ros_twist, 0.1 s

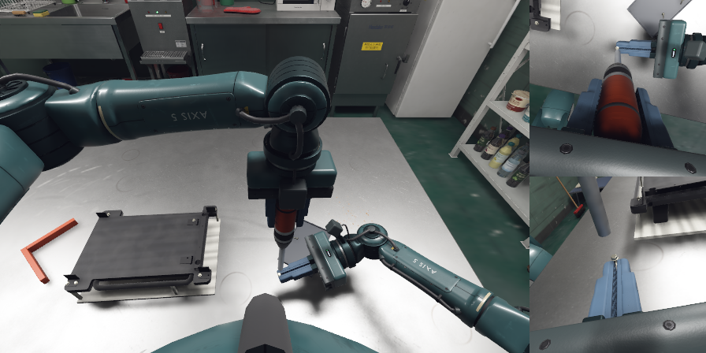R 362 -42 834, -25 93 -26, 97 26 0, 2. L 358 -33 1046, 0 0 -100, 3 -100 0, 34. Base. Head 0 44. Camera 112 0 1376, 72 0 -69, 0 -100 0

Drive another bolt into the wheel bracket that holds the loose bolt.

right_twist: {linear: {x: 0.000, y: 0.000, z: 0.000}, angular: {x: 0.00, y: 0.00, z: 0.00}}
right_gripper: {position: 0.004}
left_twist: {linear: {x: 0.000, y: 0.000, z: 0.000}, angular: {x: 0.00, y: 0.00, z: 0.00}}
left_gripper: {position: 0.024}
cmd_vel: {linear: {x: 0.000, y: 0.000}, angular: {z: 0.00}}
head: {pan: 0.00, tilt: 0.00}
